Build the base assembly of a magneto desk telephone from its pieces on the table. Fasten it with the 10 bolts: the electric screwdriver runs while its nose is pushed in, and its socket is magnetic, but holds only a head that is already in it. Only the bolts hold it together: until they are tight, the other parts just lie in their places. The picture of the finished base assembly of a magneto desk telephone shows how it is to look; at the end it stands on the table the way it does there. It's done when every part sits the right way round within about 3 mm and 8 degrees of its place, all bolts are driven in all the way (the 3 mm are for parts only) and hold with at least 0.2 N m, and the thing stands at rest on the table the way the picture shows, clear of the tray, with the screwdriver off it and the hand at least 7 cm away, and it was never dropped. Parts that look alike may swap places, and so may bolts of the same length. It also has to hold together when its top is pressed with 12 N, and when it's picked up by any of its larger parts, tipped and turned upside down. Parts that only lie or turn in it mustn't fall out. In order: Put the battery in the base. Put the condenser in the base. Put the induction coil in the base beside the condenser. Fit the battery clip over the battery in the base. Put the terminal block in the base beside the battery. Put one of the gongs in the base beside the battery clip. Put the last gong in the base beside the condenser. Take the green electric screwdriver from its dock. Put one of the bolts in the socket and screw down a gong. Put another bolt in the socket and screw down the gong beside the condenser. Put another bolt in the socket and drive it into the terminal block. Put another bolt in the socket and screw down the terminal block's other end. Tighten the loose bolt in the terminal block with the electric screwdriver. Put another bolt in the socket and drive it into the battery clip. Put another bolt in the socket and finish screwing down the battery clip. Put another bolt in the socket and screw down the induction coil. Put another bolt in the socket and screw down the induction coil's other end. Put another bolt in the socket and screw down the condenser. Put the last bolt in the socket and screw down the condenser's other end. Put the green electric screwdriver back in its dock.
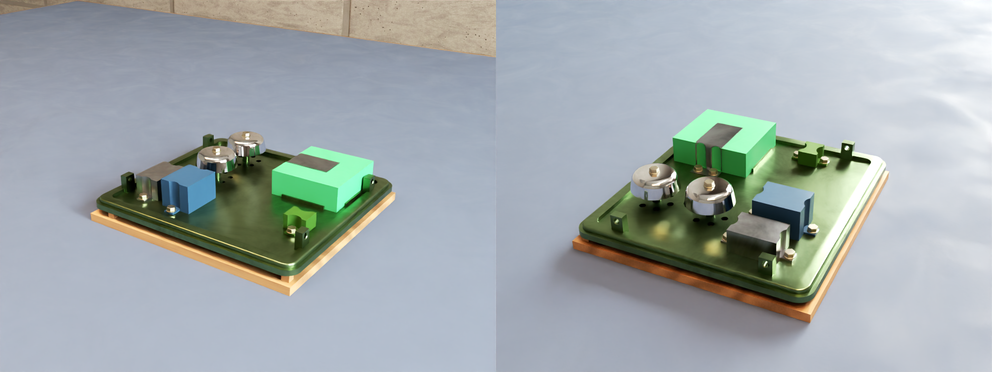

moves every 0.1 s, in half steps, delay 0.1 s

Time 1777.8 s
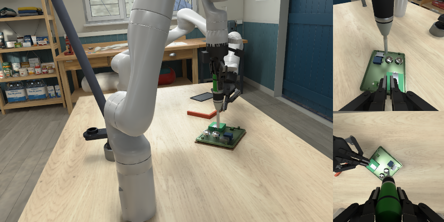C520 R541568491502600503515502401037e504455427 L550599514470574440410499544006e528515618

R502522501 L509554450499512497500
R501508503 L505552469498508499500
R502500501 L504544484
L500534496
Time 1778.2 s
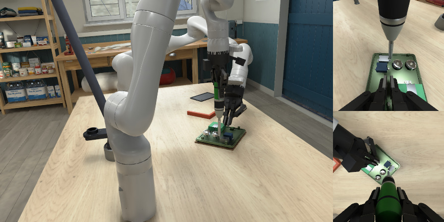C520 R541572491502600501515501401037e505456429 L552609505465573442414500551006e535523611

L500524500
R500498500 L499518502
L501514503
L501510503
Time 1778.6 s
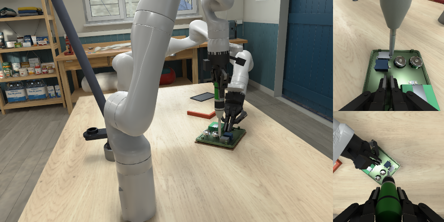C520 R541572491502600501515501401037e506456429 L552615505465573442414500551006e537527610

R500498500497500501500 L500506500
L500508500
R500498500500500500500
hold
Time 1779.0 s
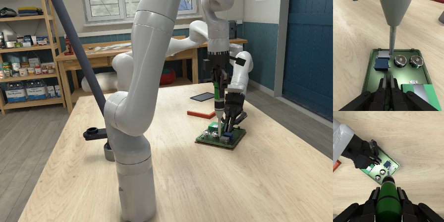C520 R541572491502600500515499401037e506457429 L552615505465573441414500551006e537527610

hold
hold
hold
hold
